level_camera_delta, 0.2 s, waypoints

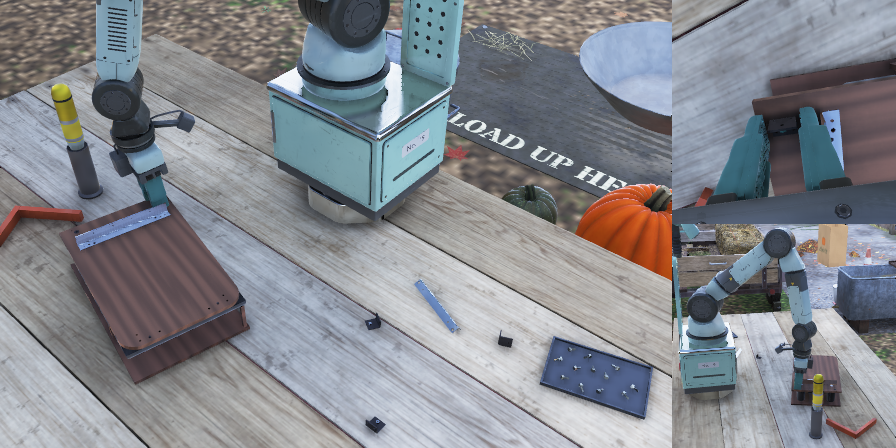R -327 782 974, 7 100 5, 56 0 -83, 27. Camera 871, -1 66 75, 100 1 0

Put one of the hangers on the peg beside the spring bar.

R500499500500500500507
